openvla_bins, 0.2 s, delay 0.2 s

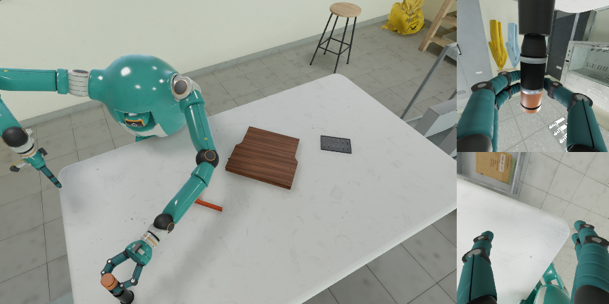R -746 97 1158, 1 64 77, -77 -48 42, 126, tips 0 -75 146, 12 74 147, -12 74 147. L -351 400 843, -55 65 -53, 83 42 -36, 29, tips 0 22 145, 12 -24 146, -12 -24 146. Base. Camera 1065, -1 -64 -77

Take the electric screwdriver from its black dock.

135 124 120 124 122 122 217 128 133 127 128 124 128 128 123 127 128 118 117 128 128 128 28 128 128 128 128 128 128 128 128 128 128 128 128
